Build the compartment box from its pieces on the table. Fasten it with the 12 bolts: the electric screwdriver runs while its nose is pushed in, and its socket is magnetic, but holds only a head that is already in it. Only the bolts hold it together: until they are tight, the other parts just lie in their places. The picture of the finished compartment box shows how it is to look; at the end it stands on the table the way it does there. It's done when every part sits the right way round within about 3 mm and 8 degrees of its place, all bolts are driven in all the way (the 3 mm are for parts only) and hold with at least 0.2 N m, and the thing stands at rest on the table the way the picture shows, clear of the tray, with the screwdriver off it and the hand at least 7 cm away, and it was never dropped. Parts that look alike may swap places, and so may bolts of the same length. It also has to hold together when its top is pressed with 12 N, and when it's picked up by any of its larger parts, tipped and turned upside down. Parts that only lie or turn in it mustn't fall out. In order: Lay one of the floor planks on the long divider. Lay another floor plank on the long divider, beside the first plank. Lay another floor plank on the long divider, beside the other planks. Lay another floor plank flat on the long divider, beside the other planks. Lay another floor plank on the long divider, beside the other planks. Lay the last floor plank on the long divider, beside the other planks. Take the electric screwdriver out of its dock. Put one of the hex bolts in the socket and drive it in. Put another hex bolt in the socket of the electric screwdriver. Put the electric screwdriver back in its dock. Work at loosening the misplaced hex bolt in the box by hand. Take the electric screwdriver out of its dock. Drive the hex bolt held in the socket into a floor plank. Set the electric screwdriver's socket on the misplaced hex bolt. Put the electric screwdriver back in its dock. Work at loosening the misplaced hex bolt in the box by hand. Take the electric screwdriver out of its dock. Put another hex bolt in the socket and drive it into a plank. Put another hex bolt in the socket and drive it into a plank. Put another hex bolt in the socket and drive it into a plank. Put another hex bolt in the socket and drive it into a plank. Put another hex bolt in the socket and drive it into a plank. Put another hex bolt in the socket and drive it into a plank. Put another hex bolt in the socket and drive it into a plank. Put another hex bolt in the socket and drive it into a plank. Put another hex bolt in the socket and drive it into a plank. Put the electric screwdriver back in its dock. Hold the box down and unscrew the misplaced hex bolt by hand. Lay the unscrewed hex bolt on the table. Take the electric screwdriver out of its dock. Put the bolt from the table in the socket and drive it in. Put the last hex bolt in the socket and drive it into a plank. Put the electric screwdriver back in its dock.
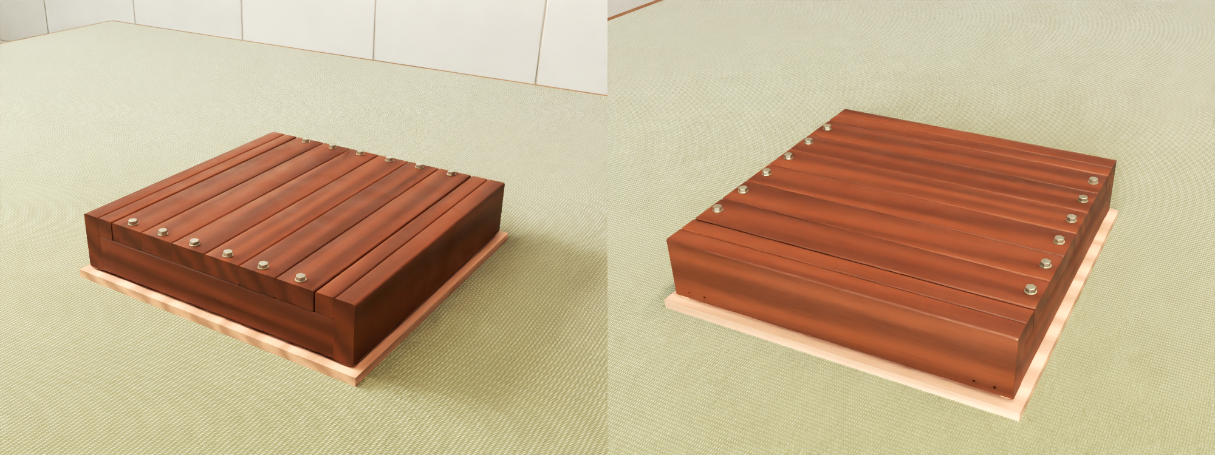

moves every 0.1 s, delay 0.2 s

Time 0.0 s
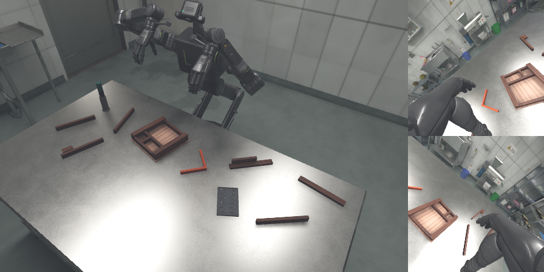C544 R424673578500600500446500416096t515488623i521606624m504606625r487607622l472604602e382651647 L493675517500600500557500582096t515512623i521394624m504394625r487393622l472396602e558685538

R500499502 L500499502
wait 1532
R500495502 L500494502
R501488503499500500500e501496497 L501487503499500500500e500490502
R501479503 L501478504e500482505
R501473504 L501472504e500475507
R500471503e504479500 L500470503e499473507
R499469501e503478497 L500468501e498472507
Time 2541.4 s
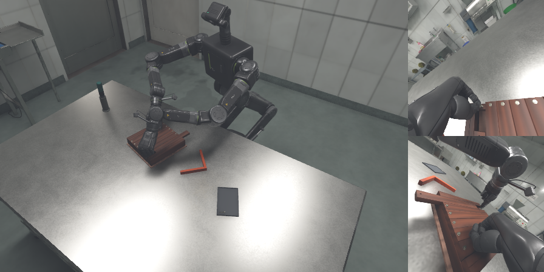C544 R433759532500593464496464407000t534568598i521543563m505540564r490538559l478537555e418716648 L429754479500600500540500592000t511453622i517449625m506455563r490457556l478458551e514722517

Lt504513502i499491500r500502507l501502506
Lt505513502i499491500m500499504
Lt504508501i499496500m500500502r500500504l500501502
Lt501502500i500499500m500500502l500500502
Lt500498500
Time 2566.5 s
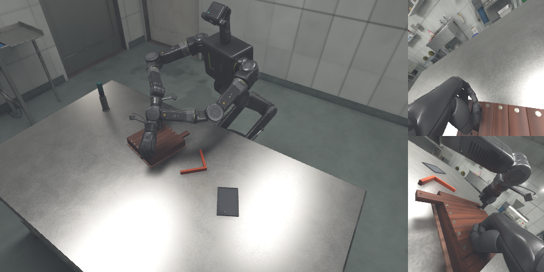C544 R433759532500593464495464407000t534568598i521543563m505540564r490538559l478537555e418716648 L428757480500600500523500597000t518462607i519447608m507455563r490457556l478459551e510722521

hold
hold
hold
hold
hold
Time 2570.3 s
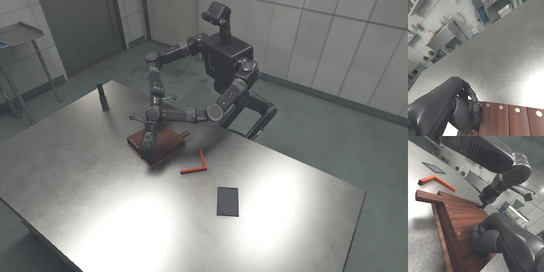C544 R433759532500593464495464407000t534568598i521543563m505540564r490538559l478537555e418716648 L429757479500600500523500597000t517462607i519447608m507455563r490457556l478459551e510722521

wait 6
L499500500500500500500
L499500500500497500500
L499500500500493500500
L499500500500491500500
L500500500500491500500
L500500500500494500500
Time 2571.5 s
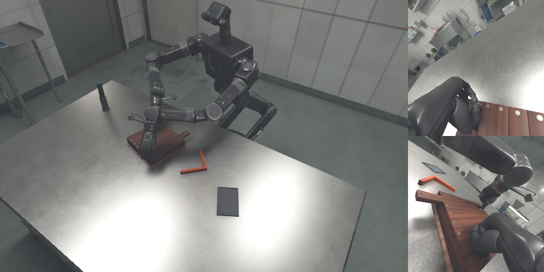C544 R433759532500593464495464407000t534568598i521543563m505540564r490538559l478537555e418716648 L429757480500600500516500599000t517462607i519447608m507455563r490457556l478459551e509721521

L499500500500497500500
hold
hold
hold
hold
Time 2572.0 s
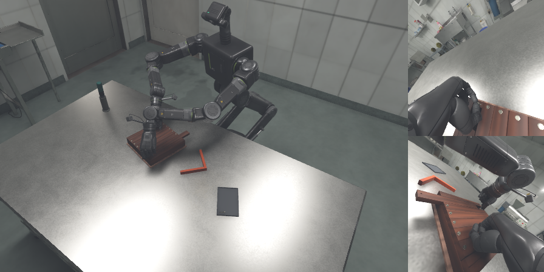C544 R433759532500593464495464407000t534568598i521543563m505540564r490538559l478537555e418716648 L429757480500600500509500600000t517462607i519447608m507455563r490457556l478459551e507720523

hold
hold
hold
hold
hold
Rt498489509
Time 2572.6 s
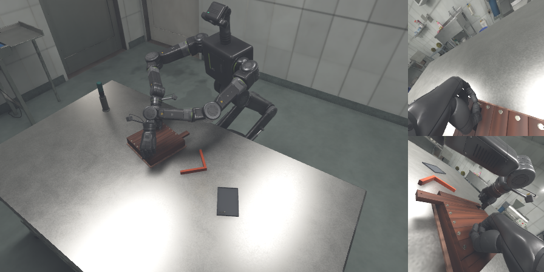C544 R433759532500593464495464407000t534568598i521543563m505540564r490538559l478537555e418716648 L429757480500600500509500600000t517462607i519447608m507455563r490457556l478459551e507720523

hold
hold
hold
hold
hold
hold
hold
Rt499489509
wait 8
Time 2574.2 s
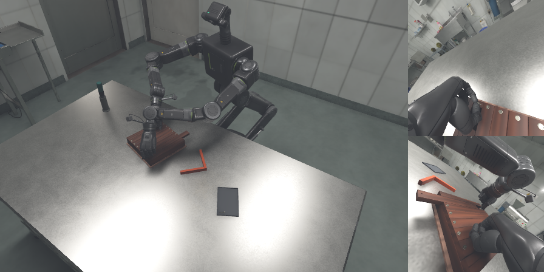C544 R433759532500593464495464407000t534568598i521543563m505540564r490538559l478537555e418716648 L429757480500600500509500600000t517462607i519447608m507455563r490457556l478459551e507720523

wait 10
Rt499490509
hold
hold
hold
Rt499489509
hold
hold
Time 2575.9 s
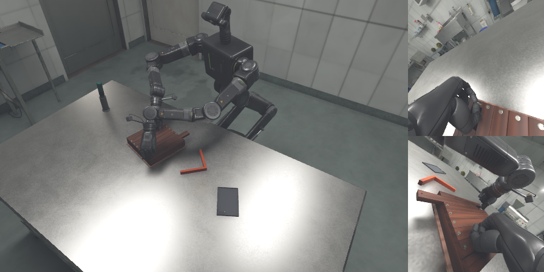C544 R433759532500593464495464407000t534568598i521543563m505540564r490538559l478537555e418716648 L429757480500600500509500600000t517462607i519447608m507455563r490457556l478459551e507720523

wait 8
Rt499488509
Lt502485491i503513492
Lt501493496i501506496
Lt500501500i500499500
hold
Lt501502500i500498500
Lt500503500i499497500
Lt500504500i499496500
Lt500502500i499496500m500501504r500501502l500501502
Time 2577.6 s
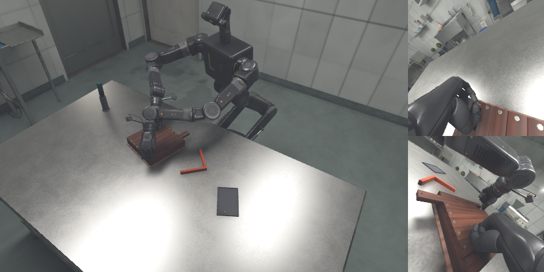C544 R433759532500593464495464407000t534568598i521543563m505540564r490538559l478537555e418716648 L428757480500600500509500600000t517463607i519446608m507455563r490457556l478459551e506720523

Lm500501506r500500504l500502505
Li500499500m500500506r500501503l500501504
Rt499488510 Lm499500506r500502506
Lm499501505l500500502
Lr500501505
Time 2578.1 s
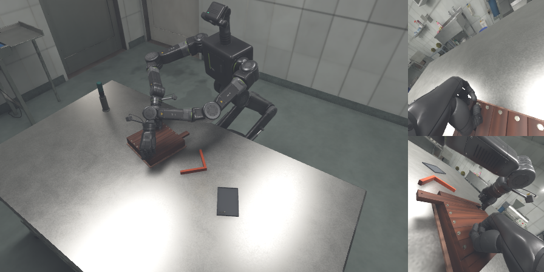C544 R433759532500593464495464407000t534568598i521543563m505540564r490538559l478537555e418716648 L428757480500600500509500600003t517466607i518441608m507456568r490458560l478460555e507720523

Lm500500502r500500502
Lr500500502l501500502
hold
Lm500500501
Ll500500501
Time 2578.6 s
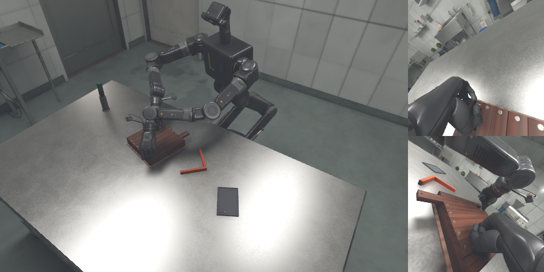C544 R433759532500593464495464407000t534568598i521543563m505540564r490538559l478537555e418716648 L428757480500600500509500600002t517466607i518441608m506457573r490460565l478460557e507720523

Ll500501501
Rt498487510
L501499500
L501497500
L500494499500501500500t500504500i499495500
L500492500500504500500t500507500i499493500
L500492501500507500500
L501493501500512500500
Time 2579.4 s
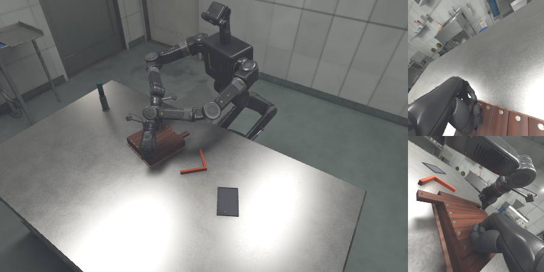C544 R433759532500593464495464407000t534568598i521543563m505540564r490538559l478537555e418716648 L428756480500600500510500600004t517467607i518440608m506457574r490460566l479461560e507720523

L501493502500516500500e514502488
L501494503500518500500
L501494503500518500500
L500494503501518500500
L500494503501519500500
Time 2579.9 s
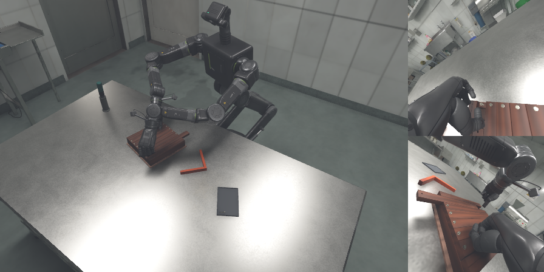C544 R433759532500593464495464407000t534568598i521543563m505540564r490538559l478537555e418716648 L429752480500600499532501595013t517473607i517434608m506457574r490460566l479461560e512721518

L500493504500519500500
L501493503500518500500
L501493503500518500500
L501494503501516500500
L500495502501512500500
